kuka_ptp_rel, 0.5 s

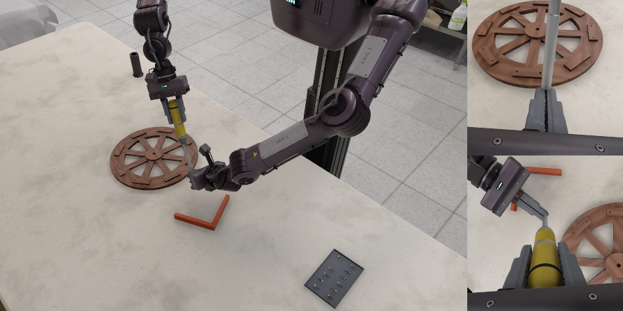R joints 83 67 -110 111 -45 2 92, 436 -202 997, 12 41 -90, 64 -73 -24, 30. L joints 50 10 -103 50 -17 29 31, 460 -119 838, -5 -82 -57, -99 12 -9, 1. Torso joints 894. Base. Camera 950 569 1739, -50 -51 -70, -71 70 -1

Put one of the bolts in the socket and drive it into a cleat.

R: GRIP(0.1)
L: GRIP(15.9)
